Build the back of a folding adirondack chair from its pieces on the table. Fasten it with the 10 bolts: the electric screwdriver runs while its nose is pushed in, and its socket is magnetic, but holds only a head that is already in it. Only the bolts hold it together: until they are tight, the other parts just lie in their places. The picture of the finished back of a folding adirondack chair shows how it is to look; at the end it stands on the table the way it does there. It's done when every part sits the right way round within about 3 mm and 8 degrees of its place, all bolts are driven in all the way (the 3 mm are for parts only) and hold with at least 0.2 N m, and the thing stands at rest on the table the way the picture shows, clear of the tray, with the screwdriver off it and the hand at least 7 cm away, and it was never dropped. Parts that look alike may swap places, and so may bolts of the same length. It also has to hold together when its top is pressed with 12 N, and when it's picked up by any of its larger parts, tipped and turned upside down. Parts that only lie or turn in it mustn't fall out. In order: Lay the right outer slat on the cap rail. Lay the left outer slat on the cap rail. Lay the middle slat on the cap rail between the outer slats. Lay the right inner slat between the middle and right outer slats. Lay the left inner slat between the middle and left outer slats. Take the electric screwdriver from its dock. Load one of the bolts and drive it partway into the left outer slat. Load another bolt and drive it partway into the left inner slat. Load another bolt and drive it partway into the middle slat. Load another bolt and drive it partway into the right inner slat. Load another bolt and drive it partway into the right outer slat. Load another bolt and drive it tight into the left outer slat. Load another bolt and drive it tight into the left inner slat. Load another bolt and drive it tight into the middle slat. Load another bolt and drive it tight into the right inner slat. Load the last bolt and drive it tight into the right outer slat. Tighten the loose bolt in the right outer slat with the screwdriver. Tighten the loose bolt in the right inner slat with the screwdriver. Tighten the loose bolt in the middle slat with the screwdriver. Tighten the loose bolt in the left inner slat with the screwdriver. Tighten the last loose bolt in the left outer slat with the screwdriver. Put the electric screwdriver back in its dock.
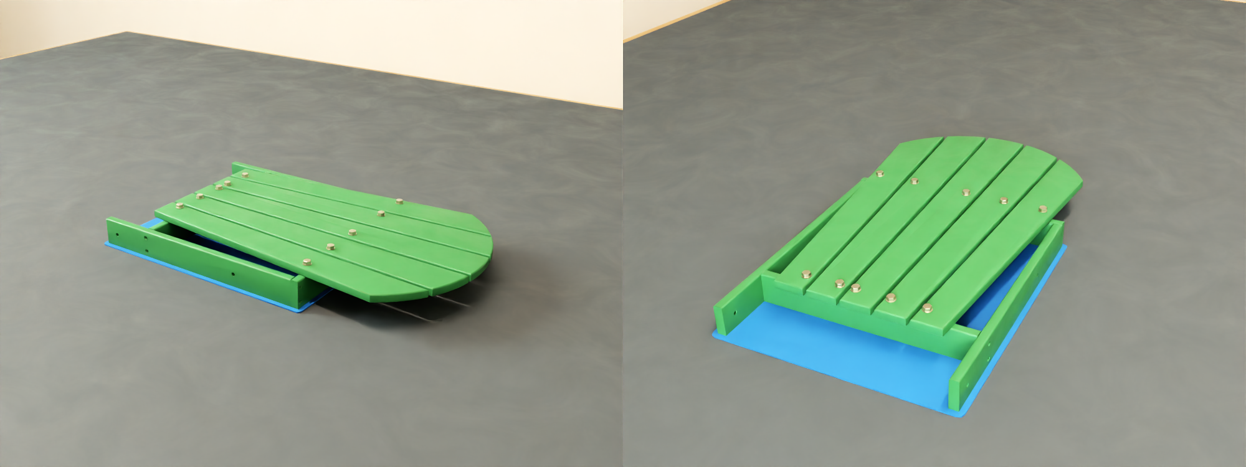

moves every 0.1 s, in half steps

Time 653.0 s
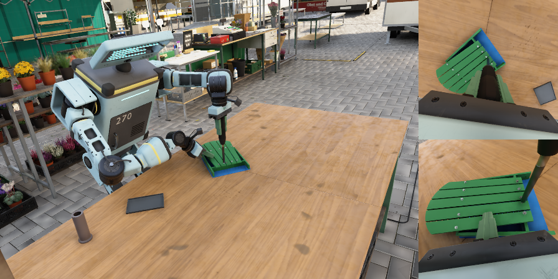C525 R488678573570564532542500409000e389650506 L500641556500600500442500418031e500600632

L500510497
hold
L503508500
L504508501
L504508504
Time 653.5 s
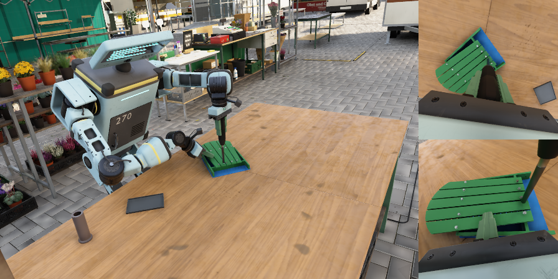C525 R487678573570564532542500409000e389650506 L500642556499600500442499419031e500600632

hold
L500508500
L497508497
L499508499
L503508497
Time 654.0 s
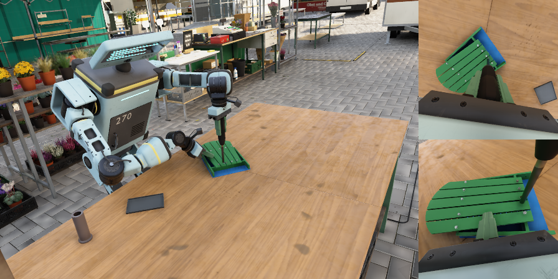C525 R487678573570564532542500409000e389650506 L500642556500600500442500418031e500600632

L503508497
hold
hold
hold
L504508498500500497500
